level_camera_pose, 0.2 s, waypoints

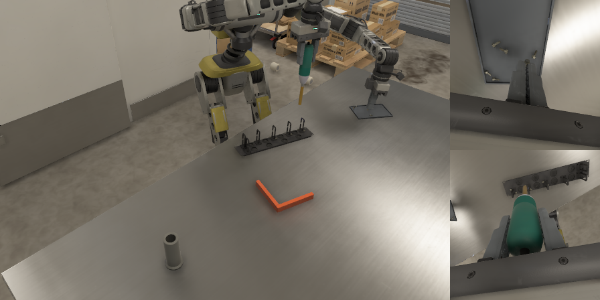R 258 500 1099, 0 100 0, -92 0 -40, 36. L 590 788 1285, -10 99 -6, -4 -7 -100, 2. Base. Camera 1590, 0 62 78, 100 0 0
R565625525500600500408500460036 L648697571490599494496493400002 B500500500

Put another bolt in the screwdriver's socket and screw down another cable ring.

R565625525500600500409500460026 L638695566477597488468481407000
